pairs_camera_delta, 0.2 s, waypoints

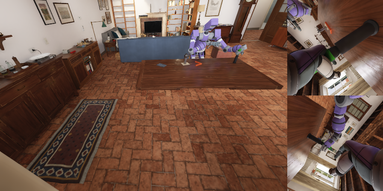R 1244 -799 1947, 16 64 -76, 98 -15 8, 26, tips 15 19 125, 15 75 125, 6 44 74, -10 40 66. L 1468 -625 1826, -22 70 -68, 95 0 -31, 16, tips 15 -23 124, 15 -66 126, 6 -42 78, -10 -38 75. Base. Camera 1571, -5 -80 -59

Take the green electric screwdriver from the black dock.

R: position x=+0 y=+1 z=+0 rotation rx=+0.0 ry=-0.1 rz=+0.0 grip=-1 thumb thumb_x=+0 thumb_y=+0 thumb_z=+0 index index_x=+0 index_y=+0 index_z=+0 middle middle_x=+0 middle_y=+0 middle_z=+0 ring ring_x=+0 ring_y=+0 ring_z=+0 | L: position x=+1 y=+2 z=-2 rotation rx=-0.5 ry=+0.2 rz=+0.1 grip=-8 thumb thumb_x=+1 thumb_y=-8 thumb_z=-2 index index_x=+2 index_y=+12 index_z=-3 middle middle_x=+0 middle_y=+0 middle_z=-5 ring ring_x=+0 ring_y=-2 ring_z=-9 | base forward=+0 left=+0 turn_left=+0.0
